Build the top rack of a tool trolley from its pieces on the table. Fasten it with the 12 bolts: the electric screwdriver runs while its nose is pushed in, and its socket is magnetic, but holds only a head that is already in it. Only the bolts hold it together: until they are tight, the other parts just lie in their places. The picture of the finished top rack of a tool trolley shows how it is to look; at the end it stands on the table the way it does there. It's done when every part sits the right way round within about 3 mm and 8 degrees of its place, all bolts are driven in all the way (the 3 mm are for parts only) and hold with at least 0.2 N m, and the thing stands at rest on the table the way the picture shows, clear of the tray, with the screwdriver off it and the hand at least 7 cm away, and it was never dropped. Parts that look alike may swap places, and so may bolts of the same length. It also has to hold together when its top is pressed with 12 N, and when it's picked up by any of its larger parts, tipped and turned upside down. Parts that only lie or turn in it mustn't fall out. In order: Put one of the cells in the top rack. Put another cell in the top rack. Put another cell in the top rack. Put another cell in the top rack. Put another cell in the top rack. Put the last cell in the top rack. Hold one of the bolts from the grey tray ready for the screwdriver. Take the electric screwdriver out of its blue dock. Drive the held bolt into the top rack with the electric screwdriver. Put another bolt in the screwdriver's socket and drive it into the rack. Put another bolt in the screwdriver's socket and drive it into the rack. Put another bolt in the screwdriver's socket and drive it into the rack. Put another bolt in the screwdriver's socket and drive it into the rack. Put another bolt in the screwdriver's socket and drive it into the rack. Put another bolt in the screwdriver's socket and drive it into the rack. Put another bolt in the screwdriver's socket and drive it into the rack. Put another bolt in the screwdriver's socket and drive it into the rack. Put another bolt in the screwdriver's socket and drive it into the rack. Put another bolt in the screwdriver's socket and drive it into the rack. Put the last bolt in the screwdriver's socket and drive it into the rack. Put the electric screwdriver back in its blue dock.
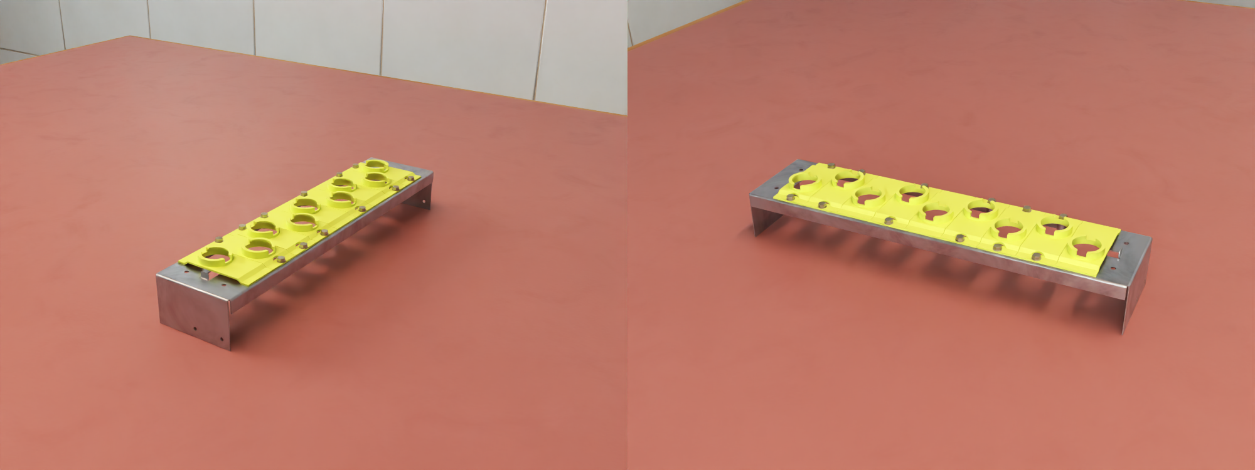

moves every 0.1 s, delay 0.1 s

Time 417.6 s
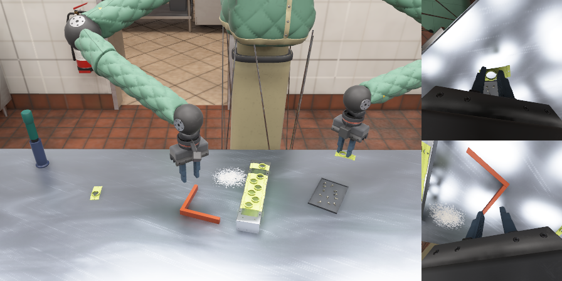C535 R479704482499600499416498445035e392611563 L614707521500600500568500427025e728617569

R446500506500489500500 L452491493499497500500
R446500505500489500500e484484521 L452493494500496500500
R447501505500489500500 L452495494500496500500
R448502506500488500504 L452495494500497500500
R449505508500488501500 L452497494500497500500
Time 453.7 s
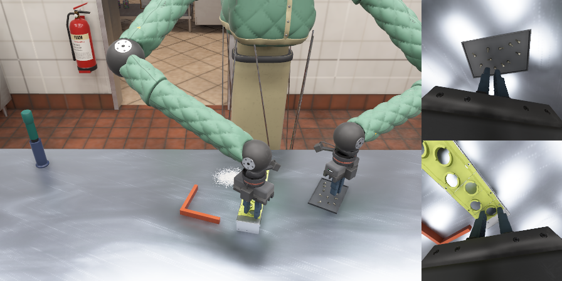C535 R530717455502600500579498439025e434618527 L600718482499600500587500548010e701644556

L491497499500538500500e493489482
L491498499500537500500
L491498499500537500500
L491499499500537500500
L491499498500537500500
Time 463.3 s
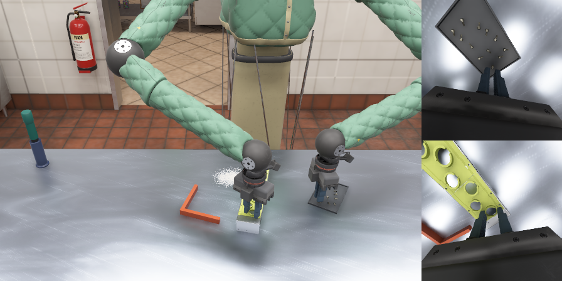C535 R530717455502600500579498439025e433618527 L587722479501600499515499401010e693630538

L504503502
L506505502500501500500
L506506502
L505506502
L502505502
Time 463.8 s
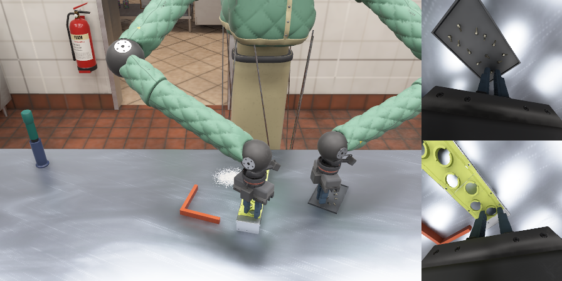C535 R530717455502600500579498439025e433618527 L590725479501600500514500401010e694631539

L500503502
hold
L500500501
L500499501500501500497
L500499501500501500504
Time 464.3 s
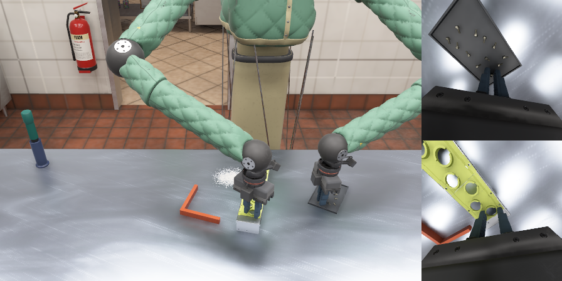C535 R530717455502600500579498439025e433618527 L590726479500600500513500401010e694631539

L500499501500500500500
hold
hold
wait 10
L500498501500502500500
L501498502500506500500
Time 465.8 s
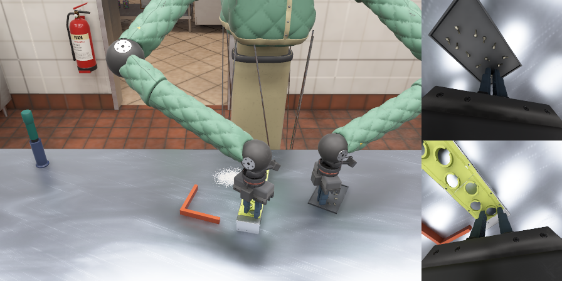C535 R530717455502600500579498439025e433618527 L590726479500600500512500401007e694631539

L501498503500513500500
L501498504500517500500
L501498504500519500500
L501498503500518500500
L501499503500512500500
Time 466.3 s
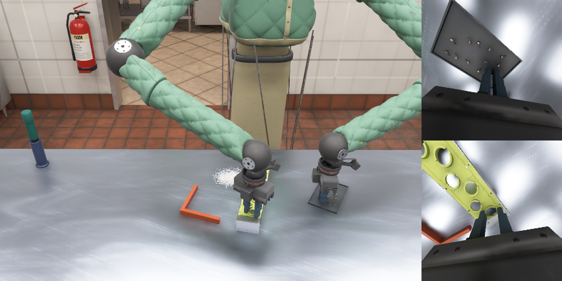C535 R530717455502600500579498439025e433618527 L591726480500600500484500401007e695629538

L500500502500506500514
L500499502499503500504
hold
L500499501500500500500
hold
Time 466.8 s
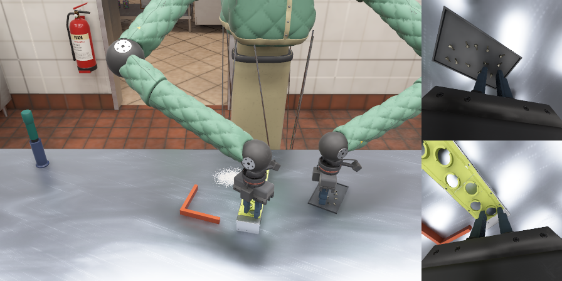C535 R530717455502600500579498439025e433618527 L591726481500600499478499402021e695628538

hold
hold
hold
hold
hold
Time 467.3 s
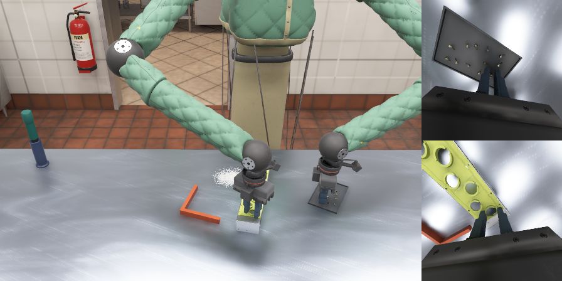C535 R530717455502600500579498439025e433618527 L591726481500600499478500402011e695628538

hold
hold
hold
hold
hold
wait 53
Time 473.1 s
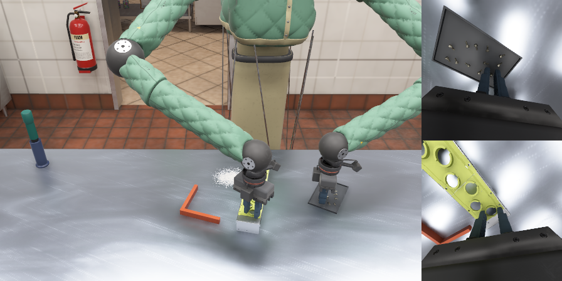C535 R530717455502600500579498439025e433618527 L591726481500600499478500402011e695628538

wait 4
L498499501
L496498501500499500500
L493498502500497500500e491501494
L492498503500497500500
L492499503500497500500
L494500502500497500500
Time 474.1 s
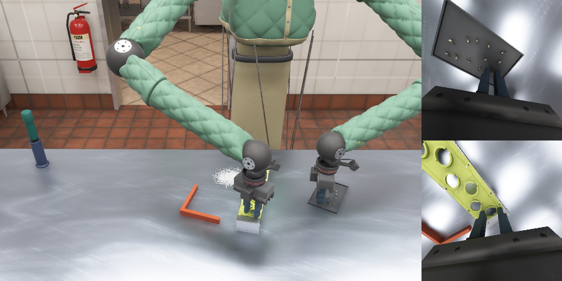C535 R530717455502600500579498439025e434618527 L588726481500600500482500402011e693629537

L496500501
hold
hold
L499500502500500500490
hold
hold
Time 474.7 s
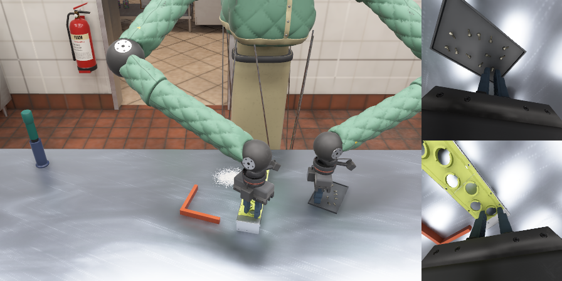C535 R530717455502600500579498439025e434618527 L587726481501600499484499401011e692629537

hold
hold
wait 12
R500499501500500500514
R500499501500500500508
hold
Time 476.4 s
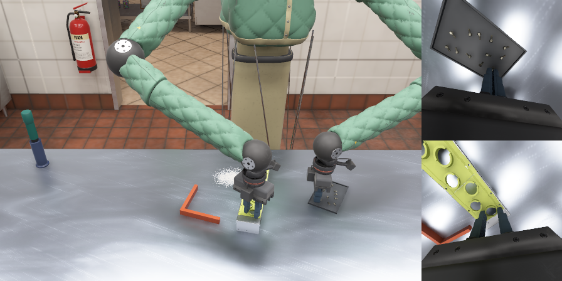C535 R530717455502600500579498439025e434618527 L587726481500600499484500401002e692629537

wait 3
R500498501
R500497501 L500498501
R499495501 L500496501
R495489503500501500500 L499491501500497501500
R489482505500502500504 L498487501500492501500
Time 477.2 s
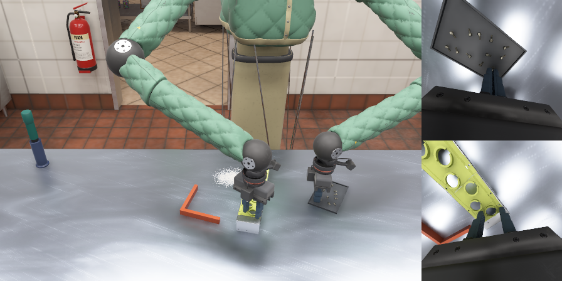C535 R530716455502600500579499439033e433618527 L587726482500600500484500401002e692629537

R481475508500503500500 L497485501500484503500
R473471511500504500500 L495485501501477504500
R466470514500505500500 L494486501502470506500
R462471516500506500500 L493487500503465507500
R459473517500506500500 L494490501504462508500e503512510
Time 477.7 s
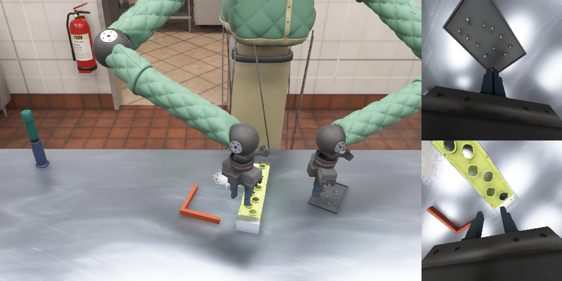C535 R517703460502600499575498433037e417610534 L584719482493600500522502403002e696632541

R458474518500506500500 L494489500504462508500
R456476519501506500500 L494490501505461507500
R457478518501506500505 L493490501507462507500
R456480518501507501500 L493491502508462508500
R455482519500507501503 L493490501509463508500e499513511
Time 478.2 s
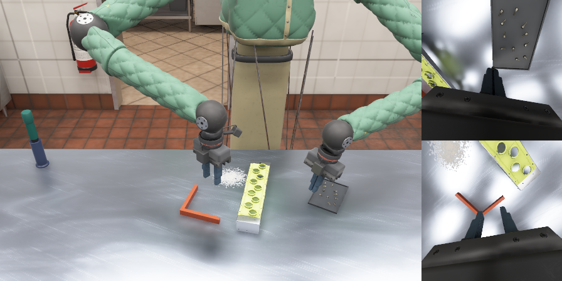C535 R495691469502600499567498426037e399602549 L581714481479598501578517440002e698638548

R456483519500506500500 L493491501510464508500
R455483519500506500500 L493491501511463508500
R455484519501506500500 L493491502512463507500
R456485518500506500503 L494490501512464507500e497513508
R455484519500507500500e479485530 L493491501514464508500
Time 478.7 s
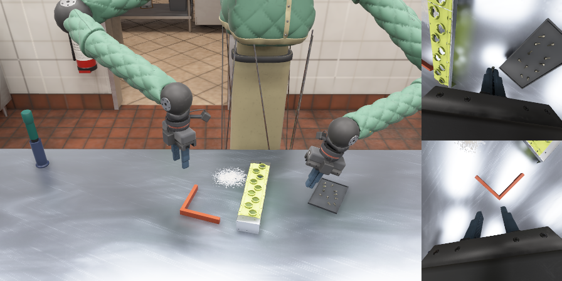C535 R471683478501600499558499418040e384594568 L577710482466594501594534504002e699645555

R455484519500507501500 L494491501514465508500
R454483520500506501500 L494490501516465508500
R455484521501506500500 L494490500517466507500
R454484521501507500500 L493490500518467507500
R453484520500507500504 L493491500519466508500e493513508
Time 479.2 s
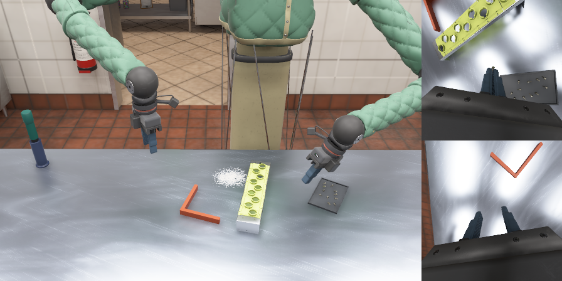C535 R450676487501600499549499413043e374587584 L574706481454589501571536561002e698650560

R454485520500506500500 L495490500519467508500
R455485520500506500505 L495490500520468507500
R456487520500506501500 L495491501519472506500
R456488521500507501500 L496492501517475506500
R455489522500506500500 L497493501512482505500
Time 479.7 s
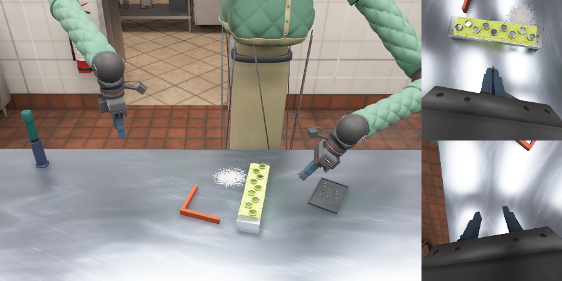C535 R424669498501600499538499407048e366578608 L570701481441581501516510598002e696657566

R453489522500506500500 L498495501509488503500
R453489522500507500505 L499497501504494502500
R454489521500507500504
R454489521500506500500
R454490520500506501500
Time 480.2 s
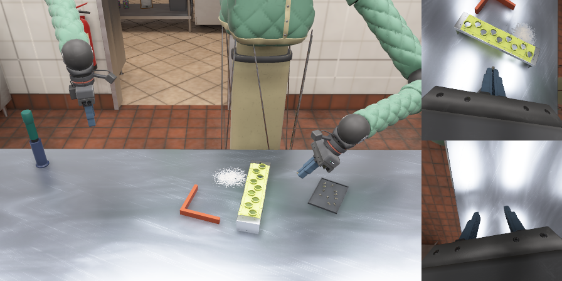C535 R399664509501600499527498404053e363571627 L569700481438578500500500600002e696659568

R452491520500507501500
R454492520500507500500
R453492520500506500505e500496519
R453493520500506500503 Le497499494
R453494521500506501500e501498515
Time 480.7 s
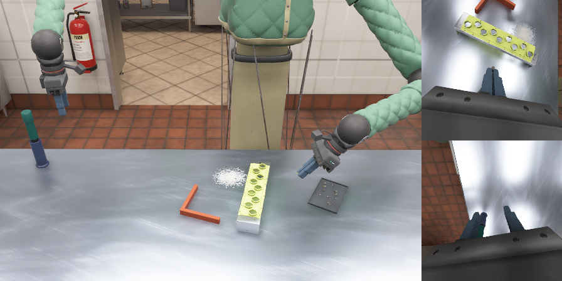C535 R375661519501600498516498401057e363566641 L569700481438578500501500600002e696659567

R454495520500507501500 L502497500500500500500e496497496
R454499520500507500500e501501509
R455500518500506500500 L501497500e495498497
R459507518500505500500e500505503
R464506515500505501505 Le495495497
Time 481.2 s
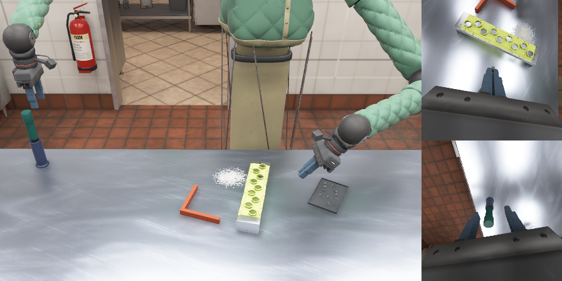C535 R351661528501600499504499400055e364562648 L569700481438578500501500600002e696658567

R474511513500504501500e499508497
R480507509500503501500
R490507506
R495503504500501500497
R499501502
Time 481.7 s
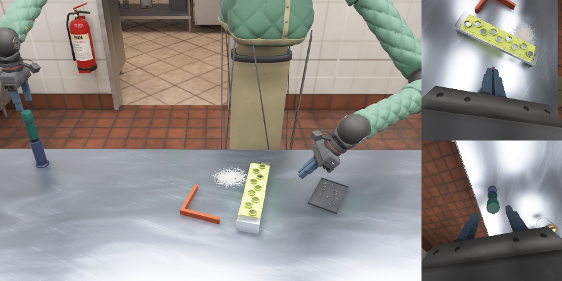C535 R339666533500600499499499400060e364564649 L569700481438578500501500600002e696658567

hold
hold
hold
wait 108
R501500501
R501502500
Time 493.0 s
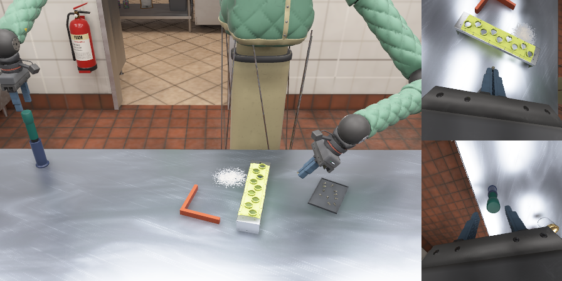C535 R339666533501600499499499400057e364564649 L569700481438578500501500600002e696658567

R502507500
R503512499
R503518498
R503522498
R502526499
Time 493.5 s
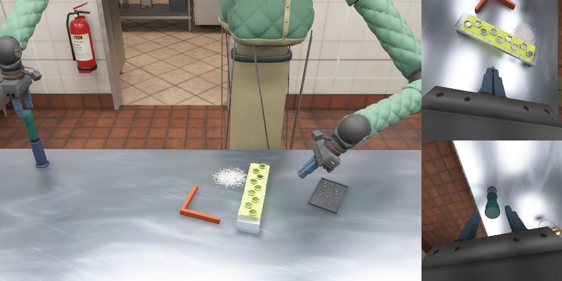C535 R340673532501600499499499400057e364565646 L569700481438578500501500600002e696658567

R502528500
R502527501
R501524501
R501518501
R502514501
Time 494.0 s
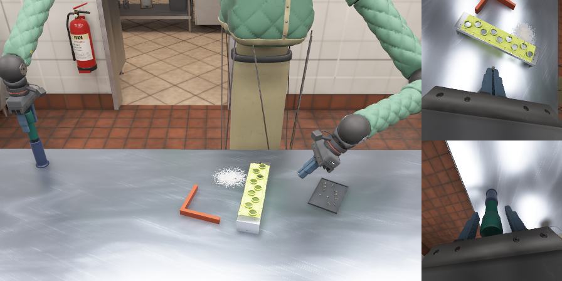C535 R340688531501600499499499400057e363568639 L569700481438578500501500600002e696658567

R501509502
R500505502
R501503501
hold
hold
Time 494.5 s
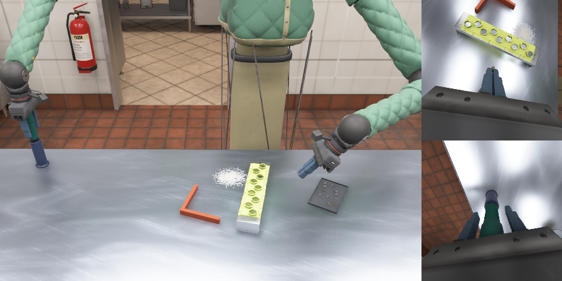C535 R340692532501600499499499400057e363569637 L569700481438578500501500600002e696658567

R501499501500500500460
R501499501500500500460
R501499501500500500460
R501499501500500500465
hold
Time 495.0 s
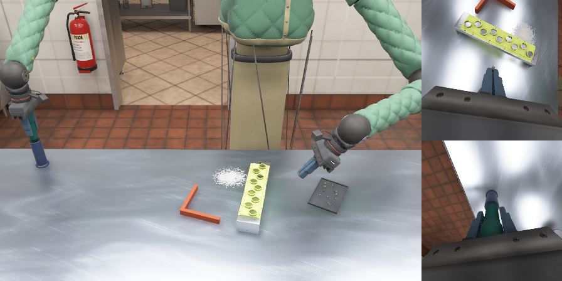C535 R340692532501600499499499400035e363569637 L569700481438578500501500600002e696658567

hold
hold
R501499501499500500500
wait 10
R501498500
R501497500
R501492501
R500485501
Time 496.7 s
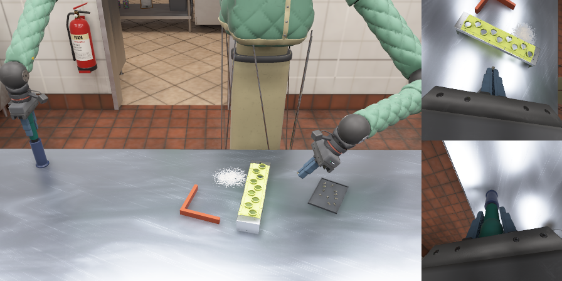C535 R340692532501600499499499400035e363569637 L569700481438578500501500600002e696659567

R501476501
R502469501
R502462501
R501458501
R502456500e500499508
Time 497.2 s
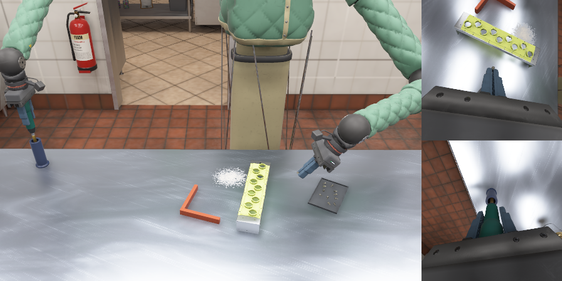C535 R340676532501600498499498400035e363565644 L569700481438578500501500600002e697658567

R504457499500500499500
R509458498500501498500
R518461498500502498500
R529466496500502497500
R537473494500502496500
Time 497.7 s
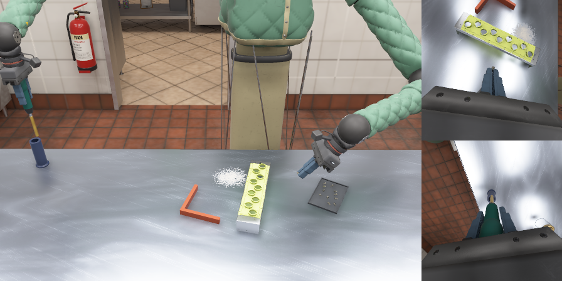C535 R347657530504600498496498400035e364562650 L569700481438578500501500600002e696659567

R544481491500503495500
R547487490501503495500
R548491489501503495500
R548493489500503495500e498509485
R546495490500503495500
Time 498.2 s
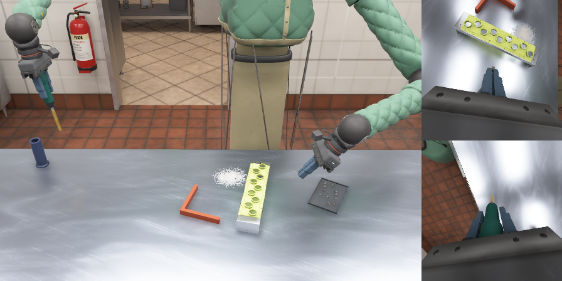C535 R367652525511599499492500400035e364563648 L569700481438578500501500600002e696659567

R547496490500502495500
R547497489500502495500
R548499489500503495500
R547500489501503495500
R547501489501503495500
